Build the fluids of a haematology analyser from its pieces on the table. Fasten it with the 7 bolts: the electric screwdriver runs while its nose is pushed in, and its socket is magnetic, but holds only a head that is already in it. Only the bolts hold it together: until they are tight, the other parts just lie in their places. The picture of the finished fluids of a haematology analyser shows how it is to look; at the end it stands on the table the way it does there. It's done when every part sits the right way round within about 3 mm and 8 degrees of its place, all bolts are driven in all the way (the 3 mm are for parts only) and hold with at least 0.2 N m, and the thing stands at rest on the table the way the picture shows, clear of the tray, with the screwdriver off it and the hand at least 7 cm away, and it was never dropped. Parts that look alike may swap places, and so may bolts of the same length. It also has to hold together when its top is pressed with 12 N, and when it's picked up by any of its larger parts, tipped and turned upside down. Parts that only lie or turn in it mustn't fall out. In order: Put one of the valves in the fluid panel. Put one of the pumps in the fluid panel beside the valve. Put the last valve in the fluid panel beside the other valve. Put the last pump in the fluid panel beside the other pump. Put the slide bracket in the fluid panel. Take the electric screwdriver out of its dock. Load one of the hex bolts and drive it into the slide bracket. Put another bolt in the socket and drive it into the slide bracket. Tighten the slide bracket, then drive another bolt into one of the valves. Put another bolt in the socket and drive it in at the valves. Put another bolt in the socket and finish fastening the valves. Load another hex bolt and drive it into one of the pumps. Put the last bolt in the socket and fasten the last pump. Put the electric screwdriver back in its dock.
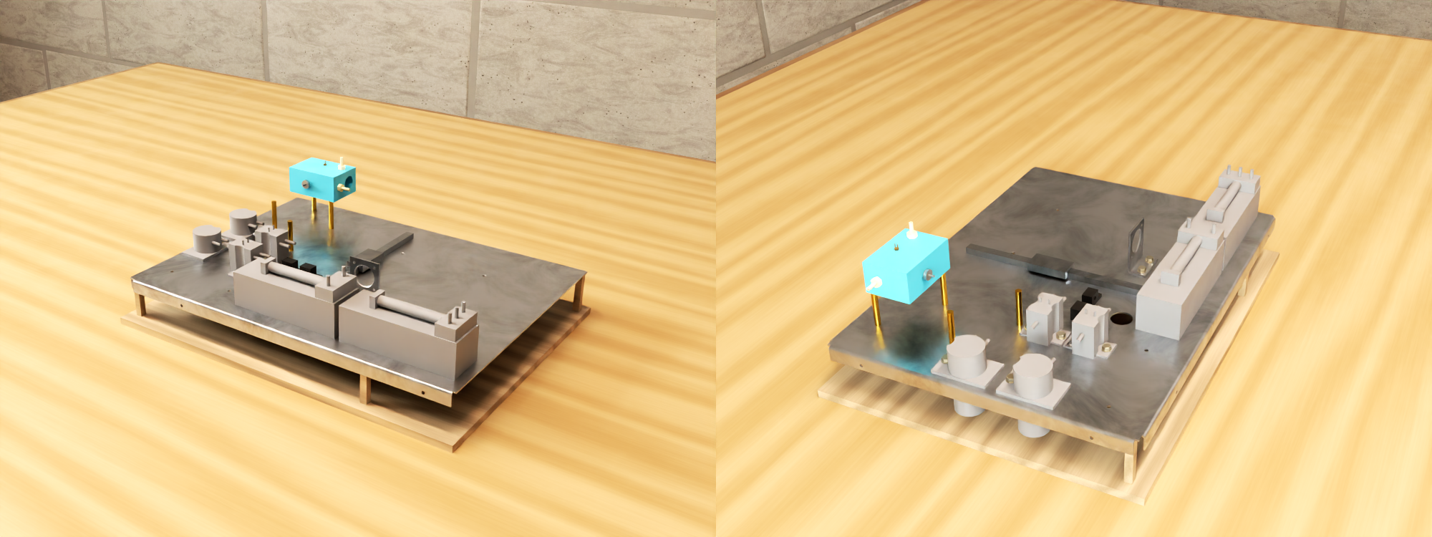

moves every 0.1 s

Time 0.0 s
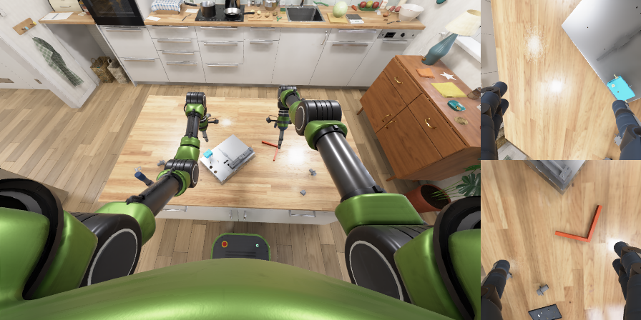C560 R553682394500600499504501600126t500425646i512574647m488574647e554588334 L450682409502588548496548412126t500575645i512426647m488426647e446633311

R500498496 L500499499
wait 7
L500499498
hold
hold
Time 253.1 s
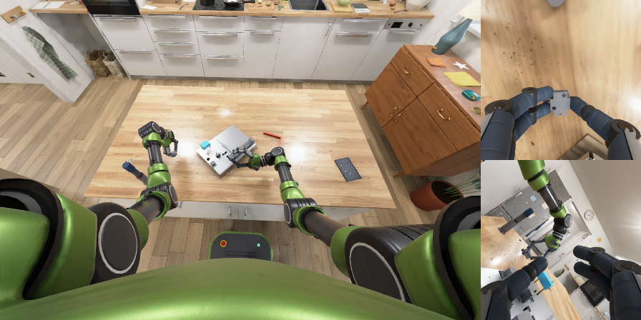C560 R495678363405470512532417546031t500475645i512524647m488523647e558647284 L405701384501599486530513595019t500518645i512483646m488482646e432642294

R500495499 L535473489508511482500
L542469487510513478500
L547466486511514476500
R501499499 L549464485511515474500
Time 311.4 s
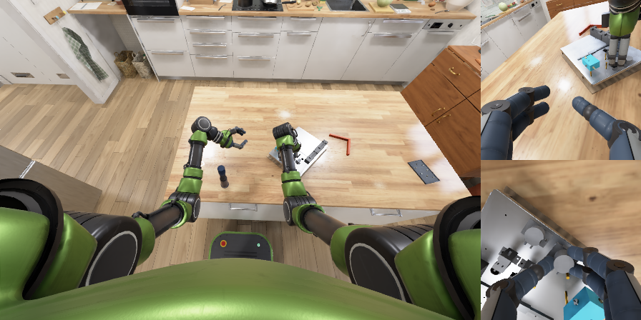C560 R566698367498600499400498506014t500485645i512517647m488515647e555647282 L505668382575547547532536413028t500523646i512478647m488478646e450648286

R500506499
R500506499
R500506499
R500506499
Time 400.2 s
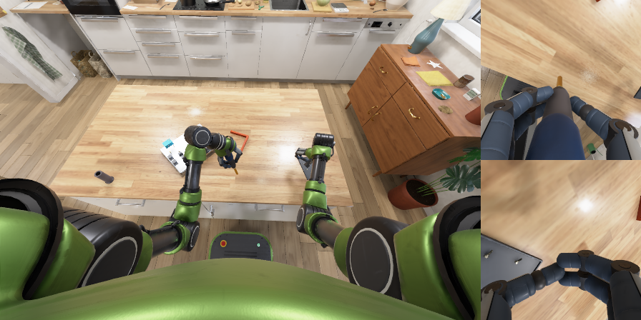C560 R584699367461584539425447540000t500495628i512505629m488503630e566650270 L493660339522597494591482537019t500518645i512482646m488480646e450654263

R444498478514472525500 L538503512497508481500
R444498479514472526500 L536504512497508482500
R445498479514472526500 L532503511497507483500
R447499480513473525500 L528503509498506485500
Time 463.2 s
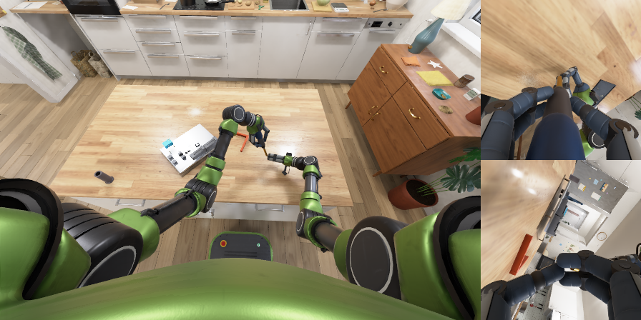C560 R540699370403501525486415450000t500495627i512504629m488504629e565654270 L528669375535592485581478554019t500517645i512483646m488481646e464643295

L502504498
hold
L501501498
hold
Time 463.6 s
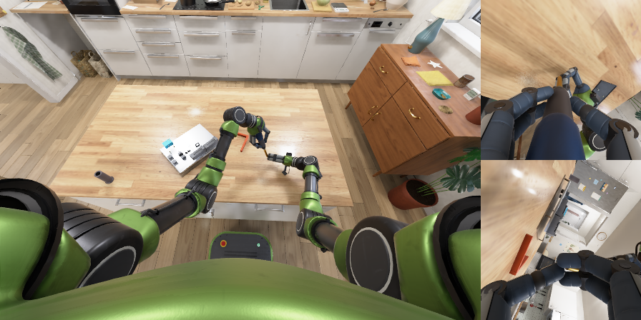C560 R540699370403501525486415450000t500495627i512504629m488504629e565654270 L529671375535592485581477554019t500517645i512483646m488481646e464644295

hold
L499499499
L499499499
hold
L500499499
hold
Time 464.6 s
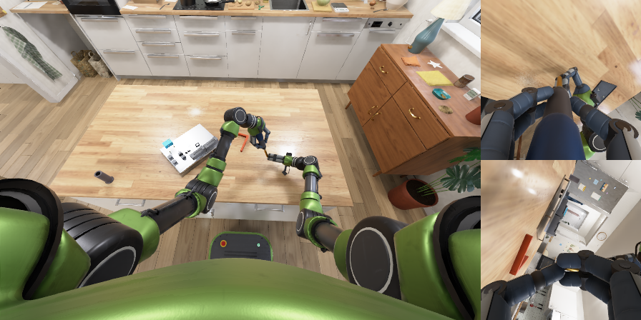C560 R540699370403501525486415450000t500495627i512504629m488504629e565654270 L530672375535592485581478554019t500517645i512483646m488481646e464644295

L500499498
hold
hold
L499499499
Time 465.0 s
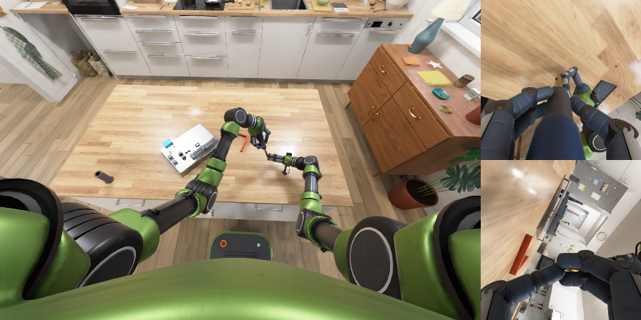C560 R540699370403501525486415450000t500495627i512504629m488504629e565654270 L530672374535592485581478554019t500517645i512483646m488481646e464644295

hold
hold
L499499499
hold
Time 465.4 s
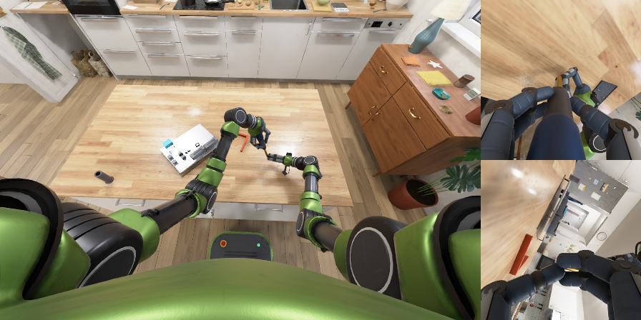C560 R540699370403501525486415450000t500495627i512504629m488504629e565654270 L530672374535592485581478554019t500517645i512483646m488481646e464644295

hold
hold
L498497499
L497494500
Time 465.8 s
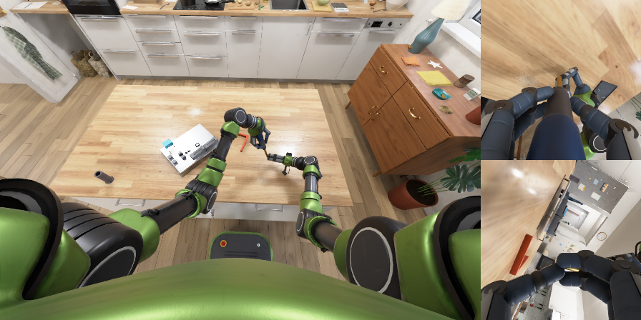C560 R540699370403501525486415450000t500495627i512505629m488504629e565653270 L530672374535592485581478554019t500517645i512483646m488481646e464644295

L496491500
L495488500
L494486497502504499500
Rm500498499 L494484493505509498500
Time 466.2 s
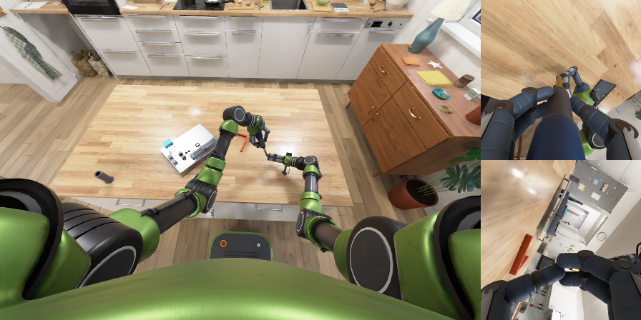C560 R540699370403501525486415450000t500495627i512504629m488504629e565654270 L529669375535592485582477553019t500517645i512483646m488481646e464643295

L496485485508515497500
L498487479511519496500
L499490475512521496500
L500492475511521496500
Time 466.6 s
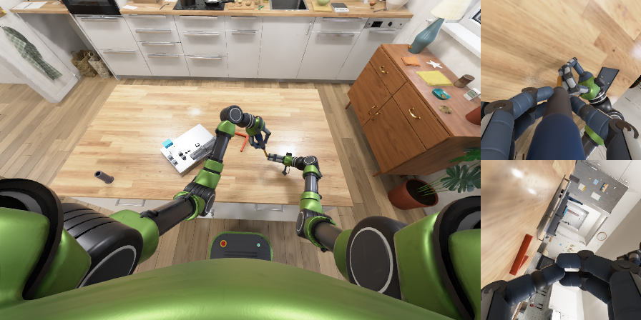C560 R540699370403501525486415450000t500495627i512504629m488504629e565654270 L528665369536592489589469532019t500517645i512483646m488481646e462646292

L500493478510518496500
L500494483508515497500
L499495489505510498500
hold
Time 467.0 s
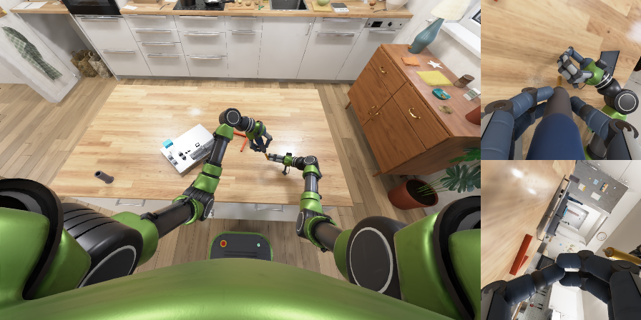C560 R540699371403501525486415450000t500495627i512504629m488504629e565653271 L528663363538592492592463511019t500517645i512483646m488481646e461647289

L499498498
hold
hold
hold
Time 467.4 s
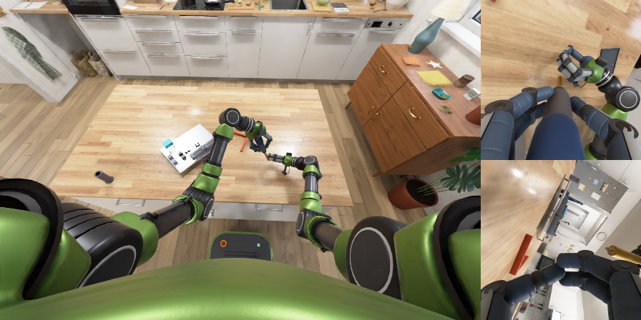C560 R540699370403501525486415450000t500495627i512504629m488504629e565653271 L528663363538592491592463510019t500517645i512483646m488481646e461647289

hold
hold
hold
hold
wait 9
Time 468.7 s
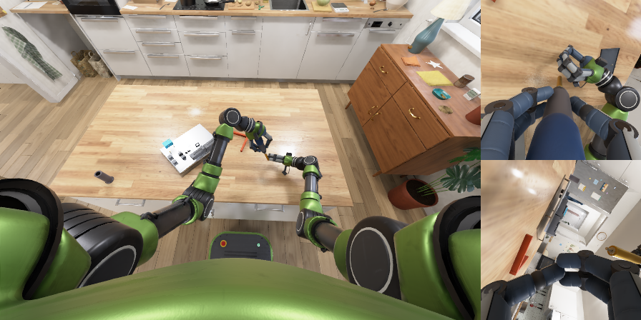C560 R540699371403501525486415450000t500495627i512504629m488504629e565653271 L528663363538592491592463510019t500517645i512483646m488481646e461647289

hold
hold
hold
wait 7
Lm500527487
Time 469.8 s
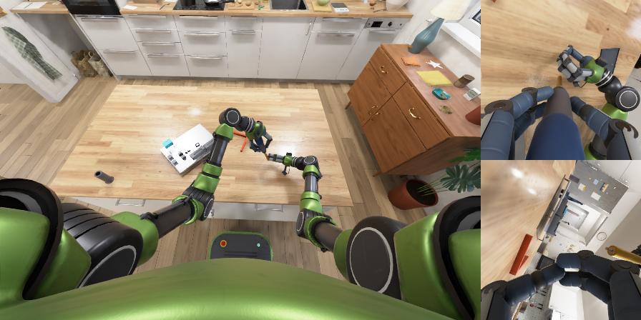C560 R540699371403501525486415450000t500495627i512504629m488504629e565653271 L528663363538592491592463510019t500517645i512483646m488481646e461647289

hold
hold
Lt500472486
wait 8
Lt500473486
hold
hold
hold
Lt500472486
hold
hold
hold
hold
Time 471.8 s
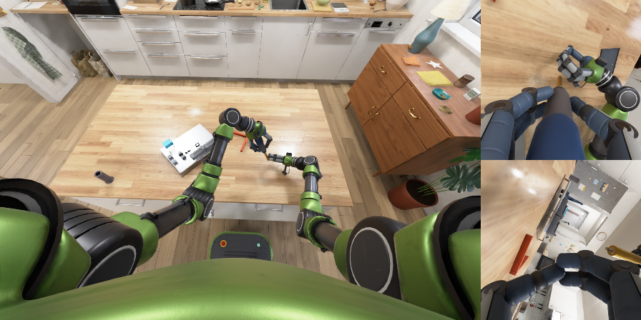C560 R540699371403501525486415450000t500495627i512504629m488504629e565653271 L528663363538592491592463510019t500517645i512483646m488481646e461647289

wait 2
R501499498499500499500 L497498499
R508500497496502497500t500499500i500501500m500501500 L489498502500499501500
R516500495492503494500t500495502i500505501m500505501 L479498505500498502500t500473486
R525500492489505491500t500492502i500507501m500508501 L468498509500496504500
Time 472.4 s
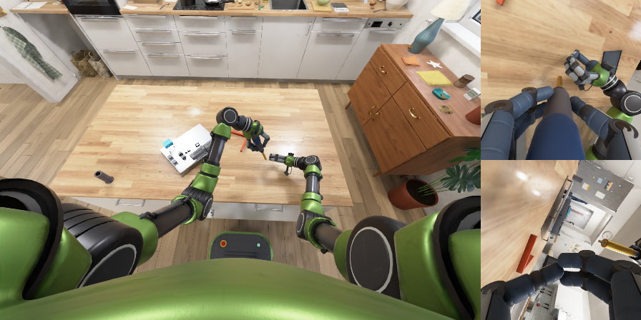C560 R543700370404507527481413455000t500493628i512506630m488506630e565654269 L524663364537593492593464511019t500517645i512483646m488481646e460647289

R532500490486507488500i500507501m500507501 L459497512500495505500
R543500488481510485500t500495501 L450496516500495507500
R552499487477512482500 L443495518501494507500t500472486
R558499485474513479500 L440494519501494508500
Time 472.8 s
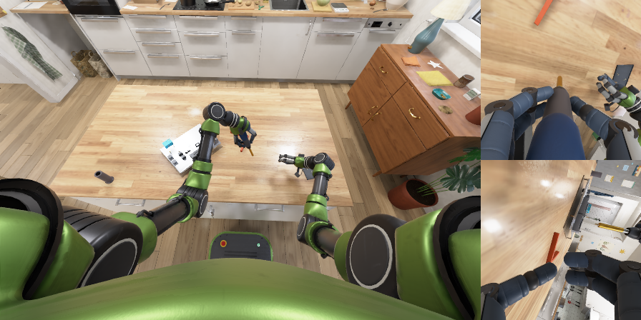C560 R559700366411531534461410479008t500487629i512512630m488512630e566655266 L507662370531595494594471517019t500517645i512483646m488481646e456647291

R561498484473513478500 L438494518500494508500
R562498484472513478500 L437493518500494508500
R563498484472513478500 L437493519500494508500
R563499485472513477500 L437493519501494508500
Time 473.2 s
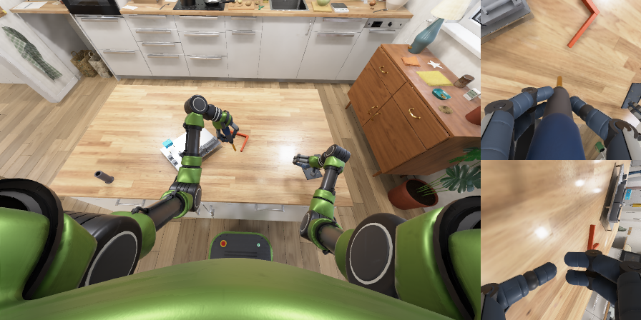C560 R578698359426559532441420511008t500487629i512512630m488512631e569651266 L488658373523597496595478523019t500517645i512483646m488481646e450643292

R562500485472513477500 L437493519501494508500
R561502486471513477500 L438493519501494508500
R559505487472513478500 L438494519500493508500
R554510488473513479500 L438496519500493508500t500473486
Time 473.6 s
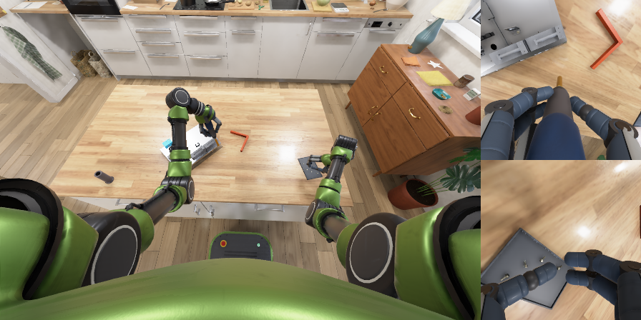C560 R602700353452586516427451548008t500487629i512512630m488512631e574647275 L464657381514599498594488531019t500517645i512483646m488481646e444640297

R546514489476511481500 L438498519500493509500
R534518491481509484500 L441501518501494508500
R523520494486506488500 L446504516501494508500
R512519496491504492500 L455507513501495507500t500472486
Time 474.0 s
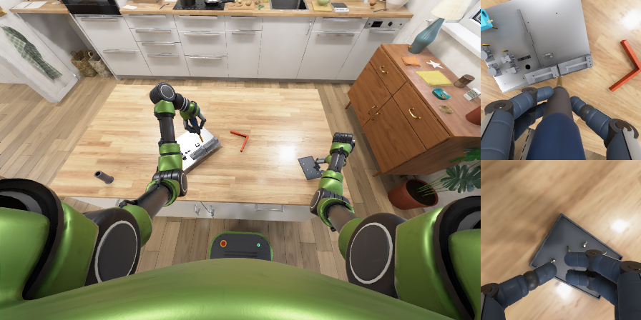C560 R615707350469595500427476564008t500487629i512512630m488512631e579642283 L443658388505600499592496539019t500517645i512483646m488481646e438636301

R505516498 L465511509501496506500
R501514498 L476514506500497504500
R500513499 L485516503500498503500
R499512499 L493517501
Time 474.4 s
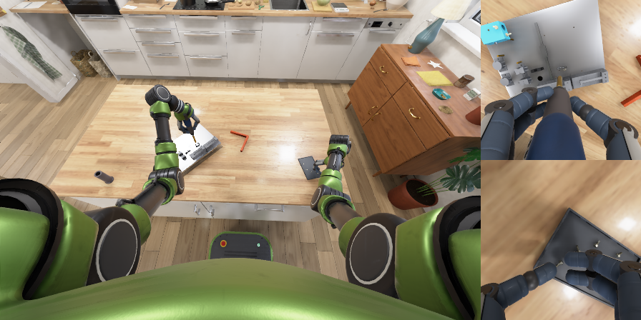C560 R615712349471596498427479565008t500487629i512512630m488512631e580641286 L435663390500600499591500542019t500517645i512483646m488481646e435635302

R499511500500500500500 L498516499
R500507499 L500510499
R500503499
hold
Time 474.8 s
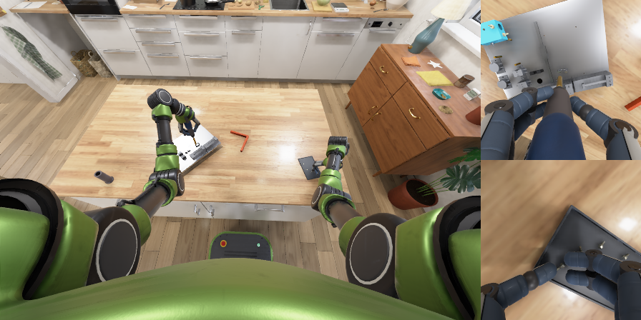C560 R615715350471596498427479565008t500487629i512512630m488512631e580640286 L435667390499600499591501542019t500517645i512483646m488481646e435636301

hold
hold
hold
Lt500473486
hold
hold
hold
Lt500472486
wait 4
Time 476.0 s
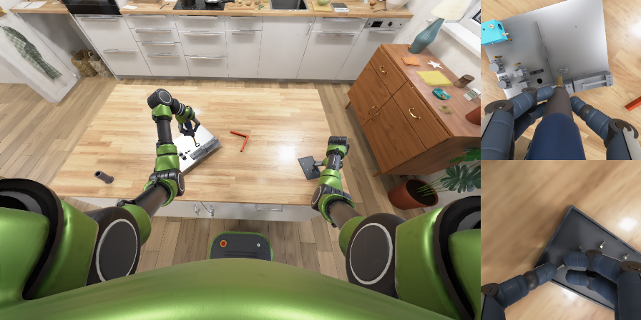C560 R615715350471596498427479565008t500487629i512512630m488512631e580640287 L435667390499600500591501542019t500517645i512483646m488481646e435636301

hold
hold
hold
hold
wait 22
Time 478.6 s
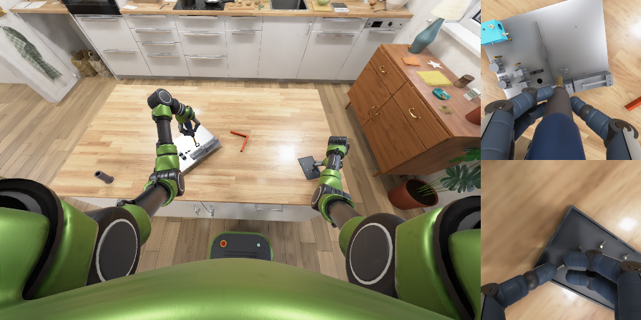C560 R615715350471596498427479565008t500487629i512512630m488512631e580640287 L435667390499600500591501542019t500517645i512483646m488481646e435636301

hold
hold
hold
hold
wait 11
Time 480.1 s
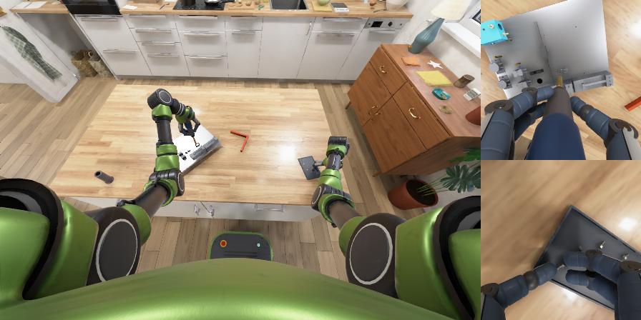C560 R615715350471596498427479565008t500487629i512512630m488512631e580640287 L435667390499600500591501542019t500517645i512483646m488481646e435636301

hold
hold
hold
hold
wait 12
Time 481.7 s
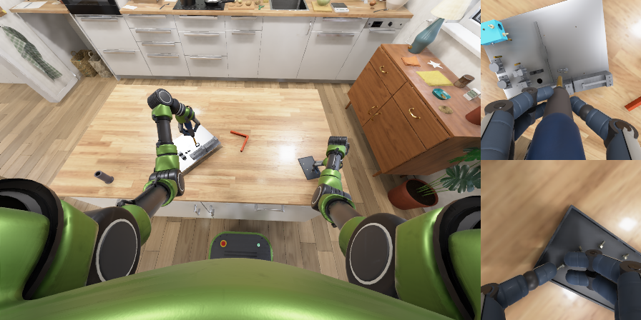C560 R615715350471596498427479565008t500487629i512512630m488512631e580640287 L435667390499600500591501542019t500517645i512483646m488481646e435636301

hold
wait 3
R499500499500505500500
R499502499500513500500 L499499500
R499504499500516500500 L499500500
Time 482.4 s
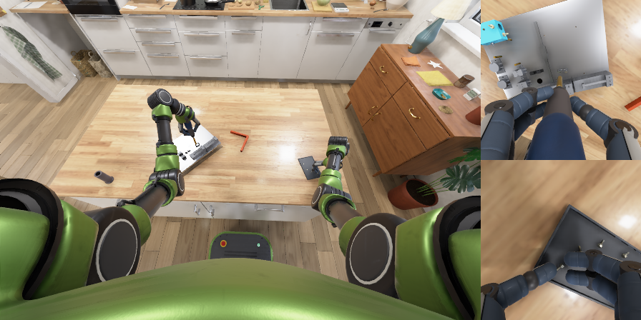C560 R615715350471596499429479567008t500487629i512512630m488512631e580640287 L435667390499600500591501542019t500517645i512483646m488481646e435636301

R499505498 L499501500
R499504499 L500502499m500527488
R499503499 L500504499
R499503499 L500507499
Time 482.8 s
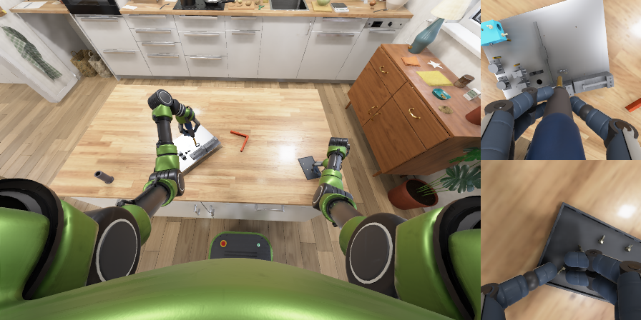C560 R615717350471596502438479575008t500487629i512512630m488512631e581639287 L435668390499600500591501542019t500517645i512483646m488481646e435636301

L500508499
Rt500504501i500495500m500495500 L500509499
L500510499
Rm500495500 L500510500t500473486
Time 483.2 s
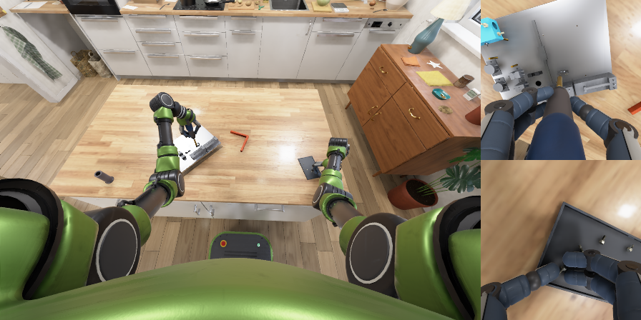C560 R615717350471596502438479575001t500491628i512510631m488509631e581639287 L435672391499600499591501542019t500517645i512483646m488481646e435637301

Rt500503501i500495500m500495500 L499510500
Rt500500501i500499500m500499500 L499508499
Rt500502499i500498499m500498499 L499506498
Rt500504498i500497498m500497499 L500503499501500500500t500472486
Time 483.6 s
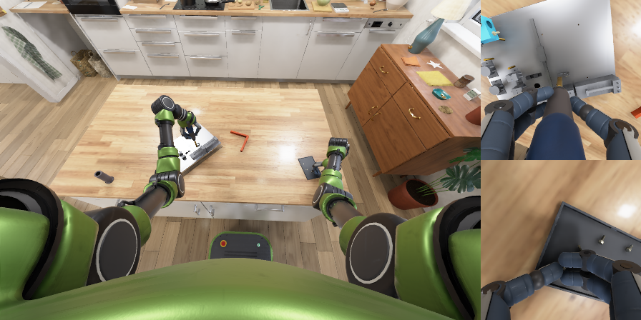C560 R615717350471596502438479575000t500493628i512506630m488506630e581639287 L435676391499600499591501542019t500517645i512483646m488481646e435637300

Ri500496498m500496499 L500501499
L500501499
L500502499
Rt500503499m500497499
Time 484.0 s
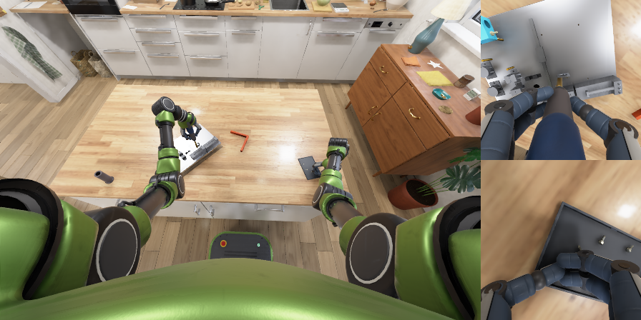C560 R615717350471596502438479575000t500495628i512504629m488505629e581639287 L435677391500600500591500542019t500517645i512483646m488481646e435637299

hold
hold
Ri500497499
Rt500503498 Lt500473486
hold
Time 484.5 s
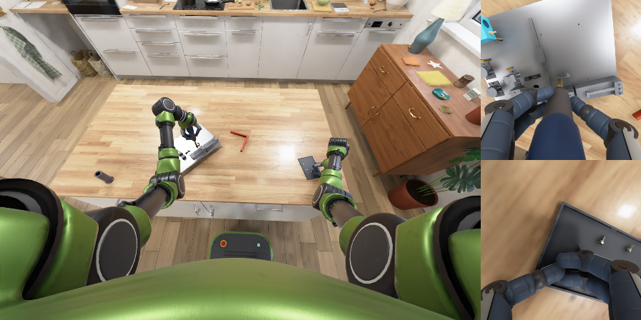C560 R615717350471596502438479575000t500496628i512504630m488505629e581639287 L435677391499600500591500542019t500517645i512483646m488481646e435638299

Rm500496499
hold
Lt500472486
hold
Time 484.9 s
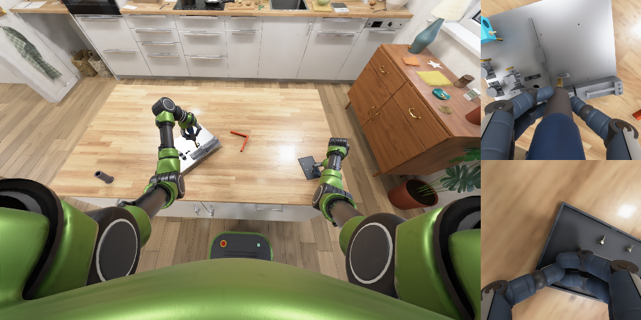C560 R615717350471596502438479575000t500496628i512504630m488505629e581639287 L435677391499600500591500542019t500517645i512483646m488481646e435638299

hold
hold
hold
hold
hold
hold
Lt500473486
hold
hold
hold
Lt500472486
hold
hold
hold
hold
hold
hold
hold
hold
Lt500473486
hold
hold
hold
Lt500472486
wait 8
Lt500473486
L501498498
hold
L501499498
L501499498t500472486
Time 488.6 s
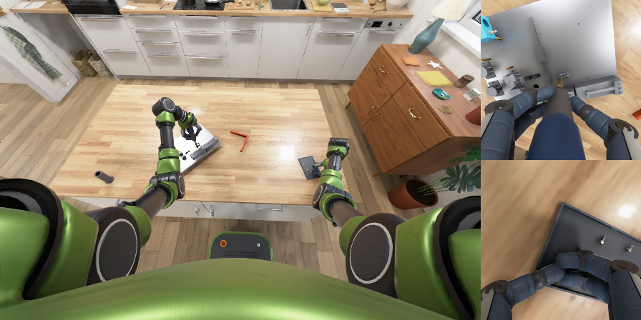C560 R615717350471596502438479575000t500496628i512504630m488505629e581639287 L435677391499600500591500542019t500517645i512483646m488481646e436638299

hold
L500499498
L500500499
L500500499
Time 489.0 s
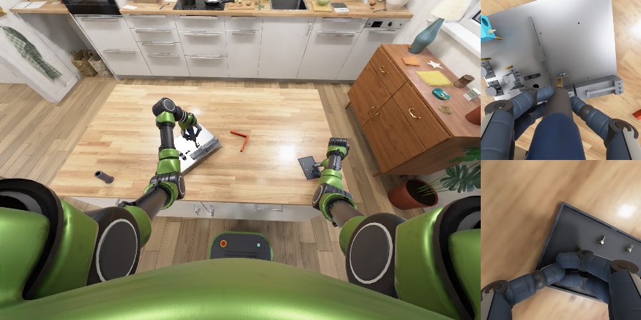C560 R615717350471596502438479575000t500496628i512504630m488505629e581639287 L435678390499600500591500542019t500517645i512483646m488481646e436638299

hold
hold
L500500499
hold
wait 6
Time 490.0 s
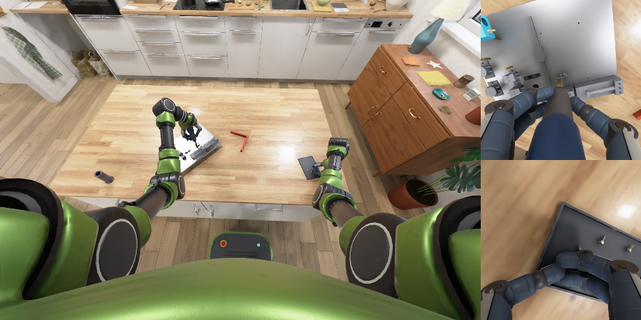C560 R615717350471596502438479575000t500496628i512504630m488505629e581639287 L435678391499600500591500542019t500517645i512483646m488481646e436638299

hold
hold
hold
hold
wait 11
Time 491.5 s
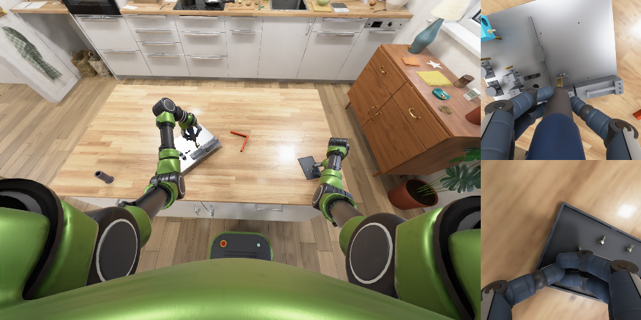C560 R615717350471596502438479575000t500496628i512504630m488505629e581639287 L435678391499600500591500542019t500517645i512483646m488481646e436638299

hold
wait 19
R500499499
R500497499 L500502499
R500493499 L499503499
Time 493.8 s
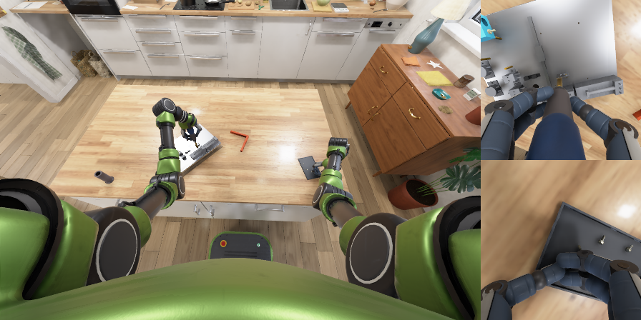C560 R615717350471596502438479575000t500496628i512504630m488504630e581639287 L435678391499600500591500542018t500517645i512483646m488481646e436638299

R500489499 L499505499
R500486500 L499505499
R501482501t500501500i500499499m500499499 L500505499
R502479501
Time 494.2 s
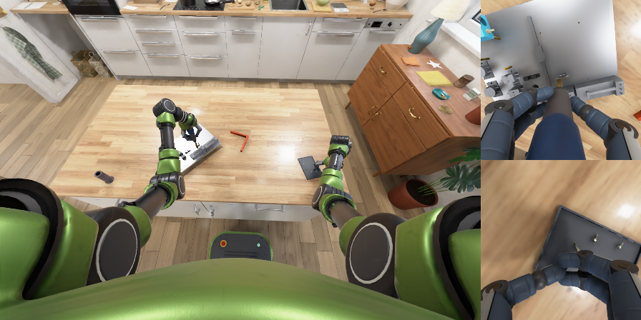C560 R615715353471596502438479575000t500496627i512504630m488503630e580643290 L435681394499600500591500542018t500517645i512483646m488481646e435640302

R503476502 L499505499
R503475502
R503476503 L499505498
R503478502502500499500
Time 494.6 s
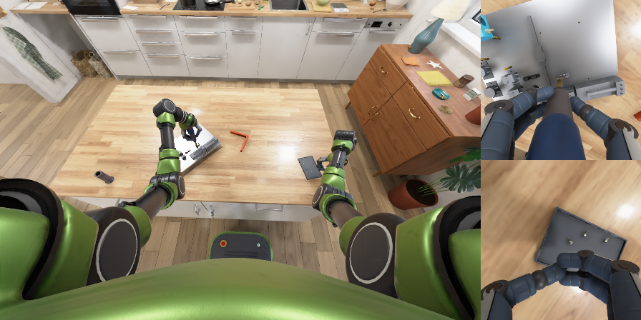C560 R616708354471596502438479575000t500496628i512504630m488503630e581642290 L435682394499600500591500542018t500517645i512483646m488481646e435640302

R502482502503499498500 L499505498
R501487500503498498500 L499505499
hold
L499506499
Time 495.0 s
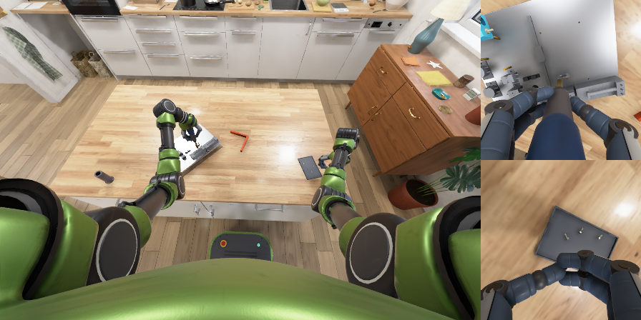C560 R617703354473596505436478574000t500496628i512504630m488503630e580643288 L435682394499600500591500542018t500517645i512483646m488481646e435641302

hold
hold
R499499500 L499507499
hold
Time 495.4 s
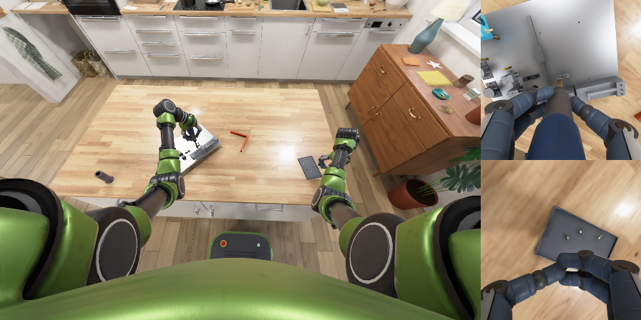C560 R617703354473596505436478574000t500496628i512504630m488503630e580643288 L435682394499600500591500542018t500517645i512483645m488481646e435640302

hold
L499507498m500527487
L499508498
hold
